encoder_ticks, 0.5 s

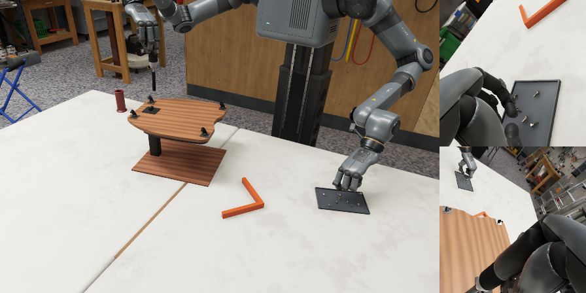R joints 31 52 -3 105 92 -93 -40, 559 -252 1132, 7 6 -100, 24 97 8, 13, tips 13 29 124, 25 63 126, 6 54 124, -13 42 59. L joints -32 44 -4 114 34 -38 -3, 386 411 800, 3 8 -100, -97 23 -1, 0, tips 17 -35 107, 25 -58 109, 6 -44 75, -13 -40 67. Torso joints 740. Base. Camera 1202 561 1406, -66 -53 -54, -63 77 2
2405,2642,2019,3242,3094,993,1589,13,13,29,124,25,63,126,6,54,124,-13,42,59,1686,2548,2005,3349,2437,1620,2019,0,17,-35,107,25,-58,109,6,-44,75,-13,-40,67,740,0,0,2048

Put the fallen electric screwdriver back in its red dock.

2406,2641,2018,3240,3094,992,1589,8,17,35,124,24,59,125,6,59,125,-13,40,66,1686,2548,2005,3348,2437,1620,2019,0,17,-35,107,25,-57,109,6,-44,74,-13,-41,67,740,0,0,2048
